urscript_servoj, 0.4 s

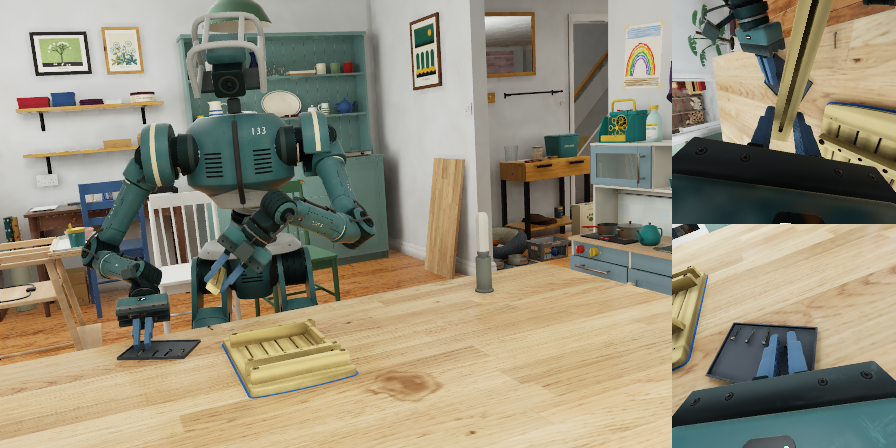R joints -4 36 -28 113 -12 -42 -129, 480 -225 23, 86 7 -50, 7 -100 0, 11. L joints 43 11 -41 87 69 -80 47, 484 -55 139, 0 -70 -71, 0 71 -70, 27. Torso joints 385. Base. Camera 1741 74 447, -98 11 -16, 12 99 -8
servoj([-0.0671, 0.6352, -0.4915, 1.9681, -0.2152, -0.7331, -2.2566]) # right
rq_move(230) # right
servoj([0.7538, 0.2000, -0.7213, 1.5205, 1.1985, -1.3944, 0.8261]) # left
rq_move(193) # left
set_torso([0.385])
set_base([0.000, 0.000, 0.0000])

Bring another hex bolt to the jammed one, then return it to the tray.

servoj([-0.1285, 0.6768, -0.4700, 2.0692, -0.2216, -0.7760, -2.2404]) # right
rq_move(254) # left
set_base([0.000, 0.000, 0.0001])
